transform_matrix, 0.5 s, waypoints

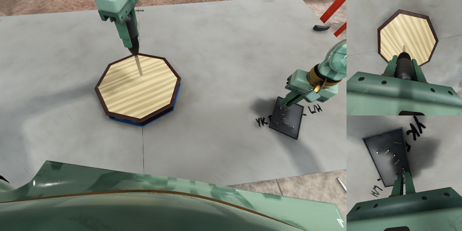R 493 -364 39, 0 0 -100, 35 94 0, 8. L 517 173 222, 0 1 -100, -99 16 0, 36. Base. Camera 171 8 489, 43 6 -90, 14 -99 0
right matrix: -0.936 0.352 0.000 0.493 0.352 0.936 0.004 -0.364 0.001 0.004 -1.000 0.039; gripper: 0.008
left matrix: -0.155 -0.988 0.002 0.517 -0.988 0.156 0.006 0.173 -0.006 -0.001 -1.000 0.222; gripper: 0.036
base: 0.000 0.000 0.000

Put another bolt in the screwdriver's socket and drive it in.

right matrix: -0.936 0.352 0.001 0.493 0.352 0.936 0.004 -0.364 0.001 0.004 -1.000 0.039; gripper: 0.009
left matrix: -0.155 -0.988 0.002 0.517 -0.988 0.155 0.006 0.169 -0.006 -0.001 -1.000 0.213; gripper: 0.014
